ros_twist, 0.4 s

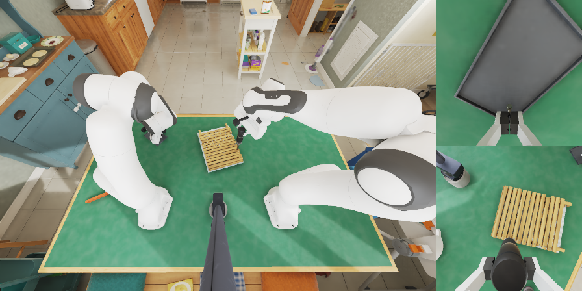R 363 -128 1024, -23 40 -88, 87 50 0, 36. L 492 410 790, 0 0 -100, 100 0 0, 2. Head 0 60. Camera -93 0 1656, 50 0 -87, 0 -100 0

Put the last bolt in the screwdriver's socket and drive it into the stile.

right_twist: {linear: {x: 0.000, y: 0.000, z: 0.000}, angular: {x: 0.00, y: 0.00, z: 0.00}}
right_gripper: {position: 0.026}
left_twist: {linear: {x: 0.000, y: 0.000, z: 0.000}, angular: {x: 0.00, y: 0.00, z: 0.00}}
left_gripper: {position: 0.000}
head: {pan: 0.00, tilt: 0.00}
